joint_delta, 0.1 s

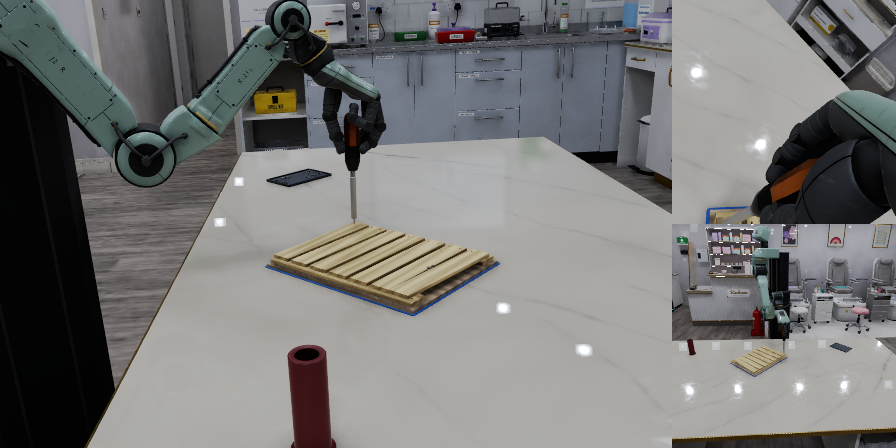R joints -75 27 108 -1 -100 0, 216 584 183, 0 -5 -100, 26 96 -5, 19, tips 20 36 149, 31 73 149, 8 76 149, -14 51 67. Torso joints 599. Base. Camera 1287 -96 445, -82 48 -32, 52 85 -5

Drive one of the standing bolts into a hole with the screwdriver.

R498501500499499501486t503538484i497484494m499479489r500500500 B500500500
